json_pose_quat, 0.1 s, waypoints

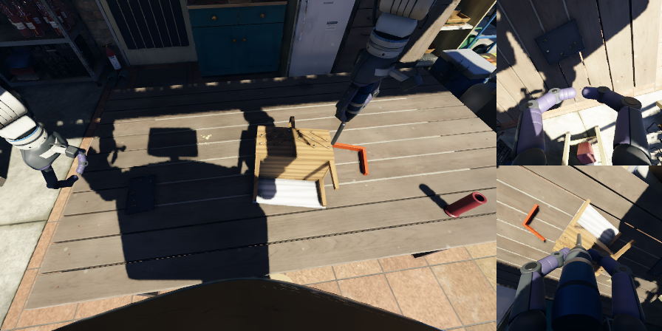R 476 -241 346, 0 0 -100, -50 87 0, 22, tips 0 -21 145, 0 18 146. L 388 462 202, 0 0 -100, -99 15 0, 7, tips 0 12 130, 0 -12 131. Base. Head 0 55. Camera 89 2 683, 57 0 -82, 0 -100 0
{"right": {"position": [0.476, -0.241, 0.346], "rotation": [0.000, -0.258, 0.966, 0.000], "gripper": 0.022, "thumb": [0.000, -0.021, 0.145], "index": [0.000, 0.018, 0.146]}, "left": {"position": [0.388, 0.462, 0.202], "rotation": [0.001, -0.650, 0.760, 0.000], "gripper": 0.007, "thumb": [0.000, 0.012, 0.130], "index": [0.000, -0.012, 0.131]}, "base": [0.000, 0.000, 0.000], "head": [0.000, 0.959]}

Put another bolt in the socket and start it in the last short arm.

{"right": {"position": [0.477, -0.242, 0.347], "rotation": [0.001, -0.262, 0.965, 0.001], "gripper": 0.008, "thumb": [0.000, 0.001, 0.135], "index": [0.000, -0.011, 0.131]}, "left": {"position": [0.389, 0.461, 0.202], "rotation": [0.000, -0.652, 0.758, -0.003], "gripper": 0.006, "index": [0.000, -0.011, 0.131]}, "base": [-0.012, 0.053, -0.165], "head": [-0.006, 0.949]}
